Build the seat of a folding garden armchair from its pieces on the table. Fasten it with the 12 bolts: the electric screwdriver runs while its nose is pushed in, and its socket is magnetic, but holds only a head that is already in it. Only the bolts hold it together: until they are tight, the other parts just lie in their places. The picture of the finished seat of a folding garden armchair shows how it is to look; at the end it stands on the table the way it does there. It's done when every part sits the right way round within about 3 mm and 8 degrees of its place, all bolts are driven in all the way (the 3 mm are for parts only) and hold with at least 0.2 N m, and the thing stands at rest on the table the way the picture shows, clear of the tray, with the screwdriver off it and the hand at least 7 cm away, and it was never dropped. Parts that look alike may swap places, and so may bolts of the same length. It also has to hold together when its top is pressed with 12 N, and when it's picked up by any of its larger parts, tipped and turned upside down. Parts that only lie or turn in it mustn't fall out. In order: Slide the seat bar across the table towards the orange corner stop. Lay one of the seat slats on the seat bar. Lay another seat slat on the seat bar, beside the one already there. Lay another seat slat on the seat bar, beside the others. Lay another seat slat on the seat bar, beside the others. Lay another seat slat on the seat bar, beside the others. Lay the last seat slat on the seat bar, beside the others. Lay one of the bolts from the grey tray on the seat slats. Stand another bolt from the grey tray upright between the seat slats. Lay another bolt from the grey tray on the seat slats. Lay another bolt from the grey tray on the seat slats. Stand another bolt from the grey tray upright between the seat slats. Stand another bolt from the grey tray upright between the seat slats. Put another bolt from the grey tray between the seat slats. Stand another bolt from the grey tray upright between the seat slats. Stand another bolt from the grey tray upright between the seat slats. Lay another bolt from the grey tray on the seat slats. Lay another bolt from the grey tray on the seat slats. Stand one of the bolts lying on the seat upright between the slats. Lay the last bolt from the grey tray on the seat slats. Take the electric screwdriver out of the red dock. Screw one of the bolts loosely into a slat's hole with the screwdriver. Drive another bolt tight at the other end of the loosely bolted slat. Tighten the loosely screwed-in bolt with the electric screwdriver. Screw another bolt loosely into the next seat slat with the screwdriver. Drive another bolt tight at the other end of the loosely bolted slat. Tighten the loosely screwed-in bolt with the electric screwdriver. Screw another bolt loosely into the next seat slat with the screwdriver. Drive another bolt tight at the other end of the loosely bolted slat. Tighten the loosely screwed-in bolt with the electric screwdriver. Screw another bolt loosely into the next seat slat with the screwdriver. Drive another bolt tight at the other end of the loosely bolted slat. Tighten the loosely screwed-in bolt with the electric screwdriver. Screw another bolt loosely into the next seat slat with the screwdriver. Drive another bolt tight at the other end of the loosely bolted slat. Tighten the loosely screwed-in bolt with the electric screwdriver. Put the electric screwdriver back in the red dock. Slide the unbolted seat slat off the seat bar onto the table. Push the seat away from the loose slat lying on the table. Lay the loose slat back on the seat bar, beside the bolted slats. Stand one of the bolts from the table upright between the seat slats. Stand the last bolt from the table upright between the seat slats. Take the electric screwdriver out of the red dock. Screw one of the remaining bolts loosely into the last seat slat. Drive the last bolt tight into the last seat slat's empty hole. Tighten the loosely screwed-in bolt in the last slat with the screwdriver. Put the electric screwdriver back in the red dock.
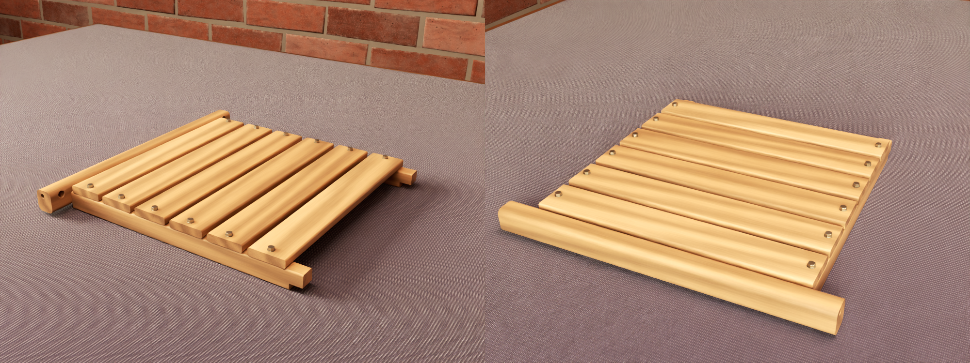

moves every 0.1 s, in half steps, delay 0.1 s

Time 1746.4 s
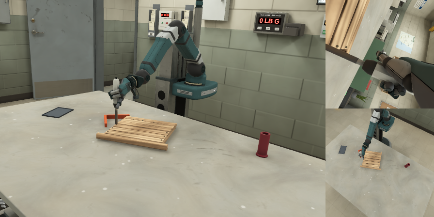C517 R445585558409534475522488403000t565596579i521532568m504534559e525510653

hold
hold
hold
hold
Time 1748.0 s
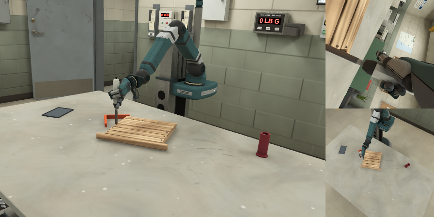C517 R445585558409535475522488403000t565596579i521532568m504534559e525510653

hold
hold
hold
hold
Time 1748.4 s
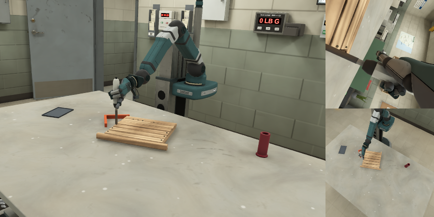C517 R445585558409535475522488403000t565596579i521532568m504534559e525510653

hold
hold
hold
hold
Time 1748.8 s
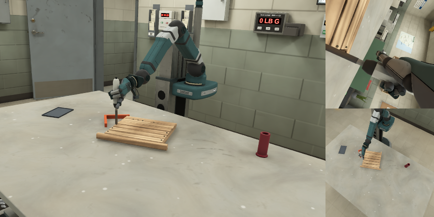C517 R445585558409535475522488403000t565596579i521532568m504534559e525510653

hold
hold
hold
hold
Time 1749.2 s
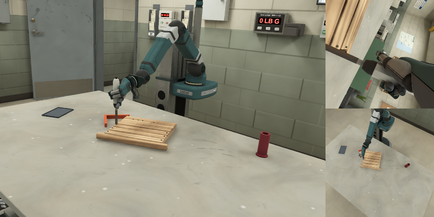C517 R445585558409535475522488403000t565596579i521532568m504534559e525510653

hold
hold
hold
hold
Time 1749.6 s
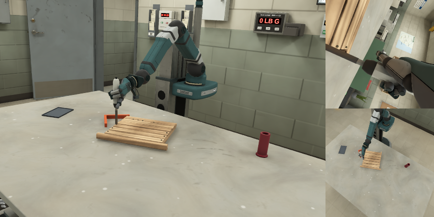C517 R445585558409535475522488403000t565596579i521532568m504534559e525510653

hold
hold
hold
hold
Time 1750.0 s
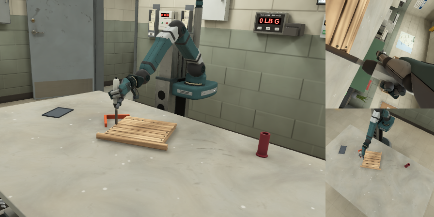C517 R445585558409535475522488403000t565596579i521532568m504534559e525510653

hold
hold
hold
hold
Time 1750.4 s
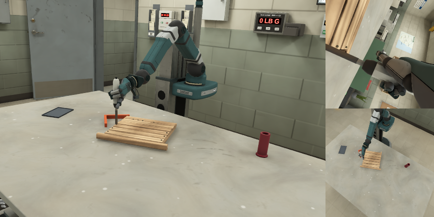C517 R445585558409535475522488403000t565596579i521532568m504534559e525510653

hold
hold
hold
hold
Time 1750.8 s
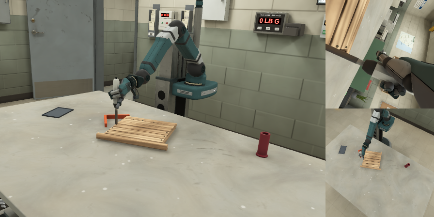C517 R445585558409535475522488403000t565596579i521532568m504534559e525510653

hold
hold
hold
hold
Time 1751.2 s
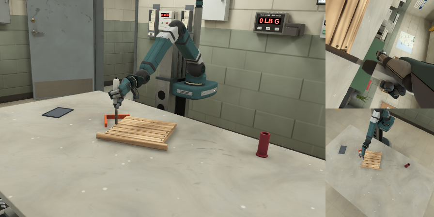C517 R445585558409535475522488403000t565596579i521532568m504534559e525510653

hold
hold
hold
R500502500
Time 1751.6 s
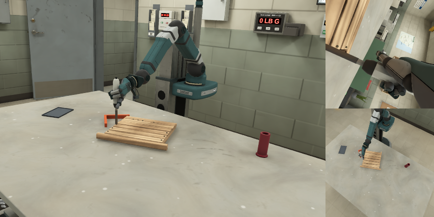C517 R445585558409535475522488403000t565596579i521532568m504534559e525510653

R500504500
R500508500
hold
R500508500
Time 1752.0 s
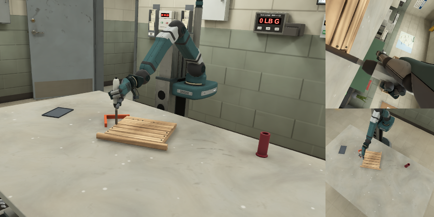C517 R445586558410535475522488403000t565596579i521532568m504534559e525510652

hold
R500506502
R500506502
R500508500
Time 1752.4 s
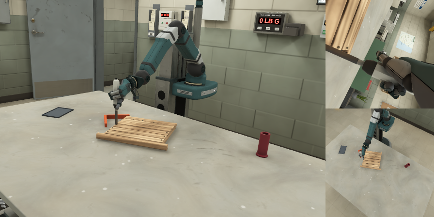C517 R446586558410535475522488403000t565596579i521532568m504534559e525510652

hold
hold
R500508502
hold
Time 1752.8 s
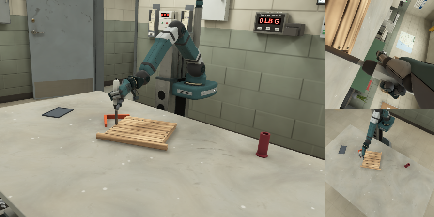C517 R446587558410535475522488403000t565596579i521532568m504534559e525510652

hold
R500508500
hold
R500508500
